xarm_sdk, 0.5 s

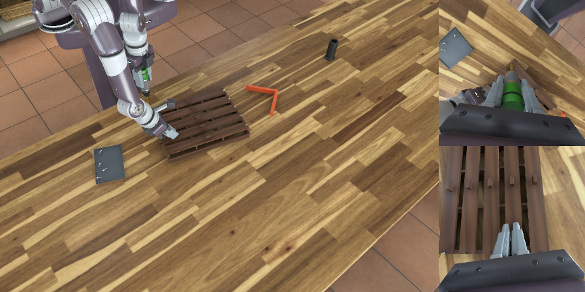R 444 6 60, 0 53 -85, 100 0 0, 8. L 290 -14 196, 0 0 -100, -50 87 0, 33. Base. Camera 1247 -292 1022, -54 33 -77, 51 86 1
right.set_servo_cartesian([443.7, 6.2, 60.5, 179.7, -32.0, 90.2])
right.set_gripper_position(74)
left.set_servo_cartesian([290.2, -14.2, 196.4, -179.7, 0.2, -150.3])
left.set_gripper_position(300)
base.move(0.0, 0.0, 0.0)

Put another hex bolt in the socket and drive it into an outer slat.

right.set_servo_cartesian([443.6, 6.4, 58.3, 179.6, -31.9, 90.2])
right.set_gripper_position(82)
left.set_servo_cartesian([290.6, -15.1, 189.9, -179.7, 0.2, -150.3])
left.set_gripper_position(13)
base.move(-0.1, 0.1, 0.0)
